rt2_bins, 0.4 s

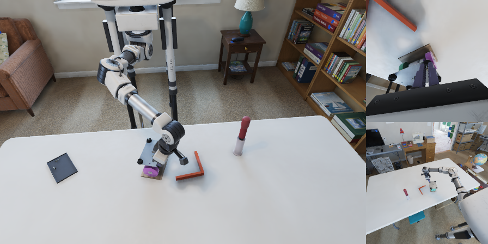R 811 74 119, -17 -26 -95, 86 -51 -2, 8. Base. Camera 1349 125 851, -72 6 -69, 9 100 -1

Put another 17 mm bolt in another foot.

0 128 128 128 128 128 128 201 128 128 128
